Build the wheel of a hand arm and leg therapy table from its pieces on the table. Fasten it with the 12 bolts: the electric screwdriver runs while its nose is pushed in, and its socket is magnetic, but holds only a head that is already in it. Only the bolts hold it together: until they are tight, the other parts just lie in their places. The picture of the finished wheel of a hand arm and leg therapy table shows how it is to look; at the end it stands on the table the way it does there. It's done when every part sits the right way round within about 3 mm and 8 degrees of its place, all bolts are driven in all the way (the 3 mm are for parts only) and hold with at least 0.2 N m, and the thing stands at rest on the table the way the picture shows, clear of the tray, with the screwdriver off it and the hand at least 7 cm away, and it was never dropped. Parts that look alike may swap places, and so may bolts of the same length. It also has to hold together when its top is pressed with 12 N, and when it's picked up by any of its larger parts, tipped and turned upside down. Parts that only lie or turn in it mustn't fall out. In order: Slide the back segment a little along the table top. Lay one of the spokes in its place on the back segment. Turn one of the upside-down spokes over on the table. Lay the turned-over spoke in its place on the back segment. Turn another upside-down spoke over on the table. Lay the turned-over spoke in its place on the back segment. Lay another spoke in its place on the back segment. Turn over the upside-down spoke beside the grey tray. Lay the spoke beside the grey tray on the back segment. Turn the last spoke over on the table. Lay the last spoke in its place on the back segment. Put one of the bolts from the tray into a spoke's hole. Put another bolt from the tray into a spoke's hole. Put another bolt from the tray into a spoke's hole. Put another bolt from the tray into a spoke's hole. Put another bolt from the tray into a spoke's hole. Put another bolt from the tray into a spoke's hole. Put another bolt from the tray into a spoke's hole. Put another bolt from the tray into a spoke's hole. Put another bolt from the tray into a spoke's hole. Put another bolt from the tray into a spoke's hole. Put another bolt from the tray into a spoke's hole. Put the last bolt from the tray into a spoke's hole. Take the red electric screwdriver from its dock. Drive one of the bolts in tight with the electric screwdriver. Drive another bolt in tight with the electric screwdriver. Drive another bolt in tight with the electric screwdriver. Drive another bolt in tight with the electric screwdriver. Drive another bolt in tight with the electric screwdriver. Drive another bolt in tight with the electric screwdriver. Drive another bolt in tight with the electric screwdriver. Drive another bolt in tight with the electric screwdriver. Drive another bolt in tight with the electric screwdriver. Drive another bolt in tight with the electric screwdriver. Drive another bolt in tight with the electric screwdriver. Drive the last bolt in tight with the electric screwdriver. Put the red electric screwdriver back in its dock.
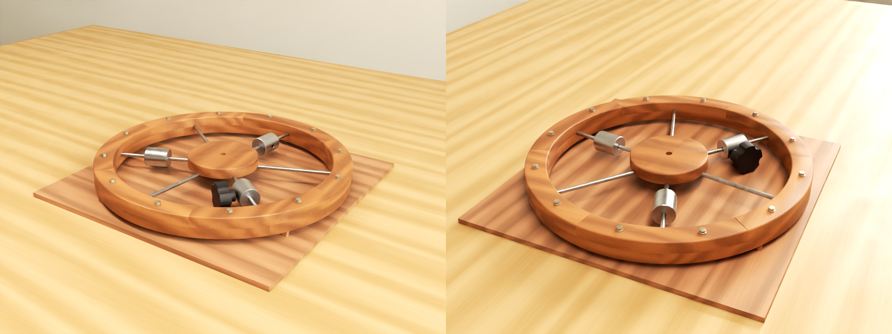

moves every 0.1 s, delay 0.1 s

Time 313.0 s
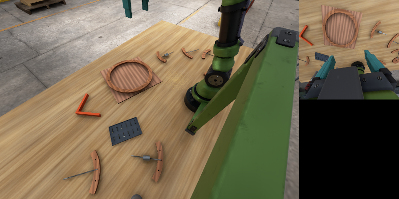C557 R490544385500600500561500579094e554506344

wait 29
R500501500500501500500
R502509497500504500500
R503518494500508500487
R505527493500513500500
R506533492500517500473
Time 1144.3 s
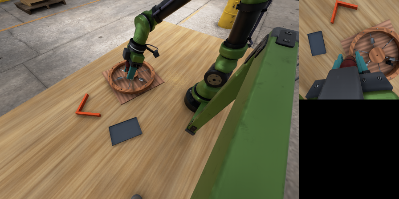C557 R477593343461591487465499594039e565502335

hold
R500507500
hold
hold
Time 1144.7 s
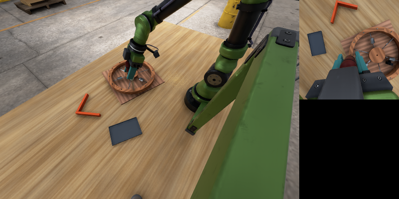C557 R476593343461591487465499594039e565502335

R500507499
hold
hold
R501507500
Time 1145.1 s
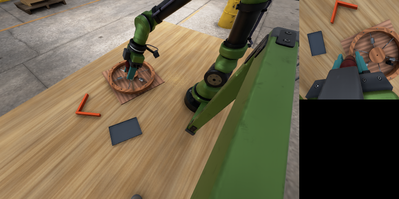C557 R476594343461591487465499594039e564502335

hold
hold
R500507499
hold
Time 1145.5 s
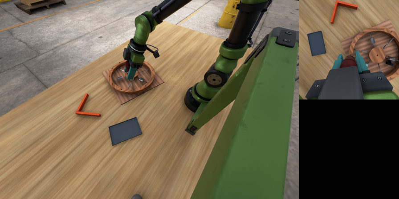C557 R477594343461591487465499594039e565502335

hold
hold
R500507500
hold
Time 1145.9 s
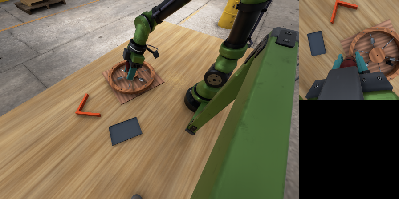C557 R476594343461591487465499594039e564502335

hold
R501507499
hold
hold
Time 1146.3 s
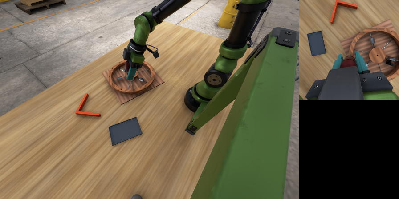C557 R476594343461591487465499594039e564502335

R500507500
hold
hold
hold
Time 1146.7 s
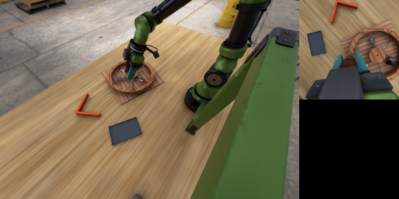C557 R476594343461591487465499594039e564503335

R501507499
hold
hold
R500508500
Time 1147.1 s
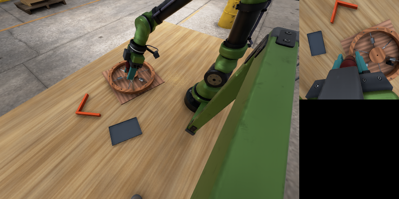C557 R477594343461591487465499594039e564502335

hold
hold
R501507499
hold
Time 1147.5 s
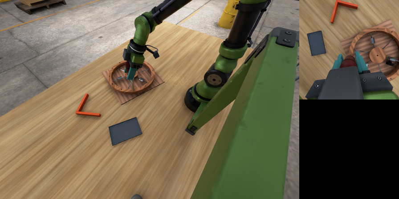C557 R476594343461591486464499593039e564503335

hold
hold
R500507500
hold
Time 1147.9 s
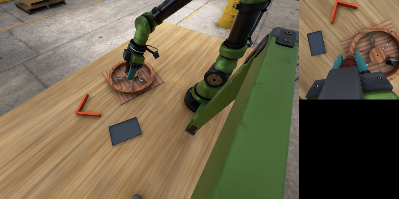C557 R476594343461591487465499594039e564503335

R501508500
hold
hold
hold
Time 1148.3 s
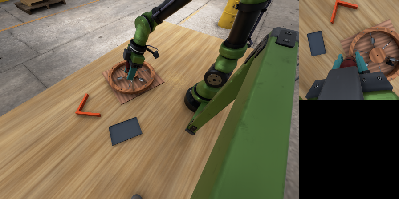C557 R476594343461591487465499594039e564503335

R500507500
hold
hold
hold
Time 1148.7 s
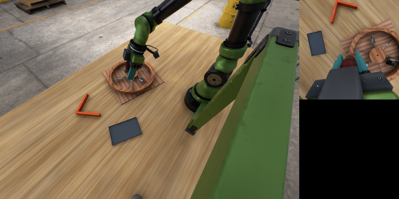C557 R476594343461591487465499594039e564503335

hold
hold
hold
hold
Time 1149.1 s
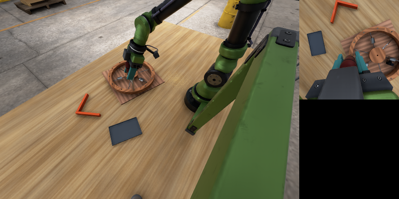C557 R476594343461591487465499594039e564503335

hold
hold
hold
hold
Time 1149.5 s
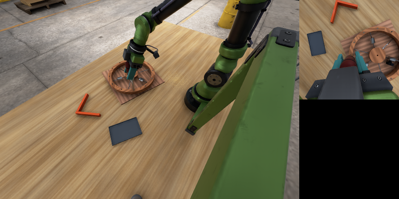C557 R476594343461591487465499594039e564503335

hold
hold
hold
hold
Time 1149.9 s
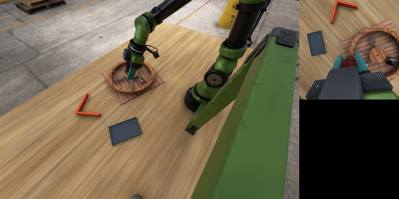C557 R476594343461591487465499594039e564503335

hold
hold
hold
hold
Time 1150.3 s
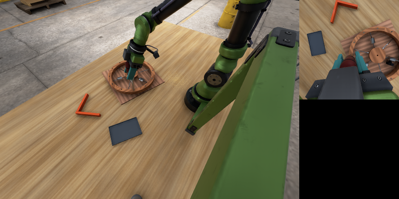C557 R476594343461591487465499594039e564503335

hold
hold
hold
hold
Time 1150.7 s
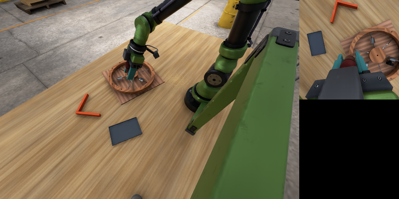C557 R476594343461591487465499594039e564503335

hold
hold
hold
hold
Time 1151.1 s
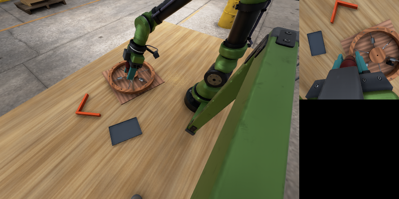C557 R476594343461591487465499594039e564503335

hold
hold
hold
hold
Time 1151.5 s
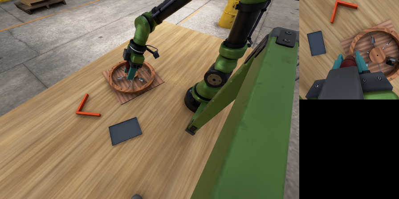C557 R476594343461591487465499594039e564503335

hold
hold
hold
hold
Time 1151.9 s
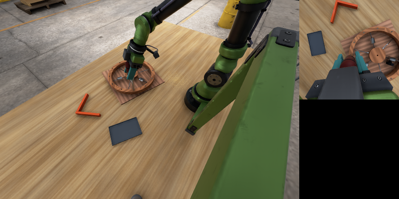C557 R476594343461591487465499594039e564503335

hold
hold
hold
hold
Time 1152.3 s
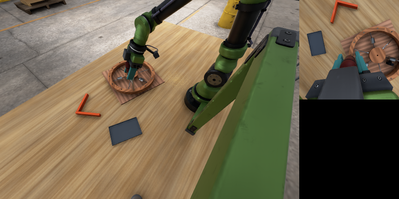C557 R476594343461591487465499594039e564503335

hold
hold
hold
hold
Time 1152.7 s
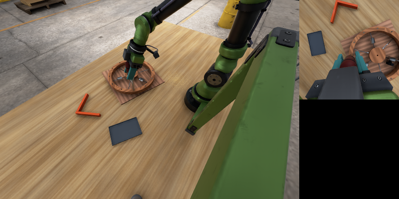C557 R476594343461591487465499594039e564503335

hold
hold
hold
hold
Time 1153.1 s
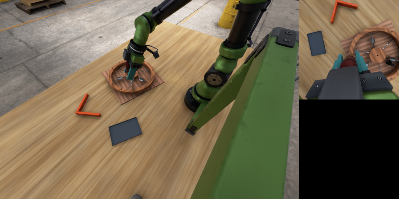C557 R476594343461591487465499594039e564503335

hold
hold
hold
hold
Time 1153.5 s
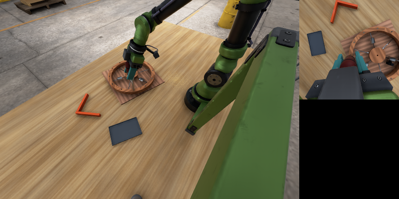C557 R476594343461591487465499594039e564503335

hold
hold
hold
hold
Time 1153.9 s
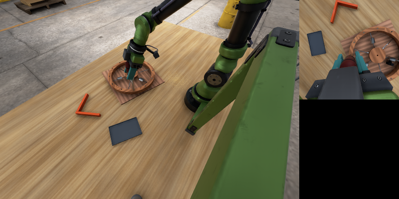C557 R476594343461591487465499594039e564503335

hold
hold
hold
hold
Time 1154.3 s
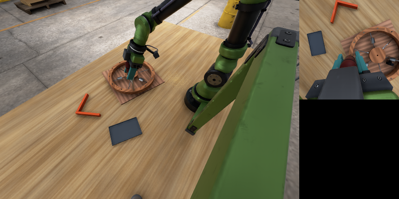C557 R476594343461591487465499594039e564503335

hold
hold
hold
R501505499
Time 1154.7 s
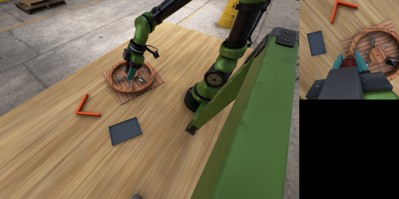C557 R476594343461591487465499594039e564503335

R501499499
R501492499
R500488500
R503485504499502500500
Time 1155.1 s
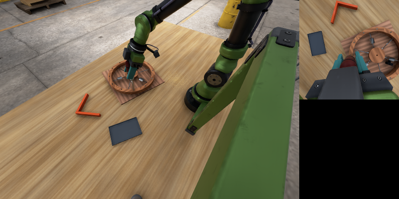C557 R477592343461591487465498594039e566502334

R510484513499504500500
R516486522500507500500
R521489529500509500500
R524492534500510500500
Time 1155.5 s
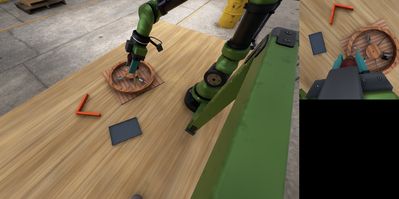C557 R483586351459591490474499597039e572502330

R524493535500509500500
R524495536500509499500
R525498537500509499500
R525500538500508500500
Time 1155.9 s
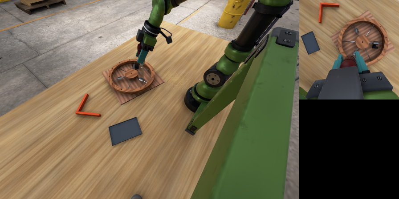C557 R492584365459591495486500599039e575502328

R524500539500507500500
R523502537500507499500
R520509533501506499500
R515514524501504500500
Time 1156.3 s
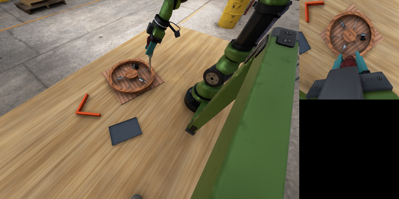C557 R503586383459591500498499600039e574502330

R508516512
R503512503
R501505500
hold
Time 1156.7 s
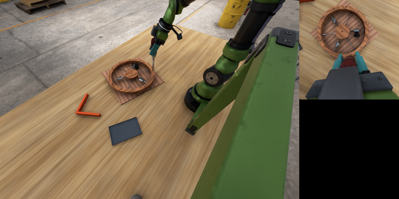C557 R505591386459591501500499600039e573502333

hold
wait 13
R500500500
R499503499
R498507499
